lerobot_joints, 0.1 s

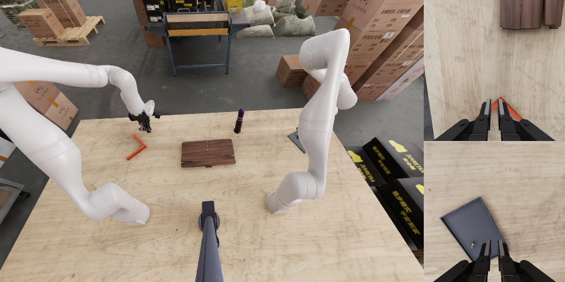R joints -5 43 52 111 -52 52 -98, 409 -576 71, 7 6 -100, 7 100 6, 11. L joints -34 37 -56 106 36 57 52, 470 304 151, 0 0 -100, -100 0 0, 11. Camera -89 -5 814, 56 -4 -83, -7 -100 0
{"right_j1.pos": -4.8, "right_j2.pos": 43.3, "right_j3.pos": 52.1, "right_j4.pos": 111.4, "right_j5.pos": -51.5, "right_j6.pos": 51.7, "right_j7.pos": -98.2, "right_grip.pos": 13, "left_j1.pos": -33.6, "left_j2.pos": 36.9, "left_j3.pos": -56.2, "left_j4.pos": 105.7, "left_j5.pos": 36.1, "left_j6.pos": 57.3, "left_j7.pos": 51.9, "left_grip.pos": 13}

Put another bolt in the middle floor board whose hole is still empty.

{"right_j1.pos": -4.1, "right_j2.pos": 46.5, "right_j3.pos": 55.2, "right_j4.pos": 109.0, "right_j5.pos": -54.2, "right_j6.pos": 51.8, "right_j7.pos": -109.6, "right_grip.pos": 13, "left_j1.pos": -33.6, "left_j2.pos": 36.9, "left_j3.pos": -56.2, "left_j4.pos": 105.7, "left_j5.pos": 36.1, "left_j6.pos": 57.3, "left_j7.pos": 51.9, "left_grip.pos": 13}
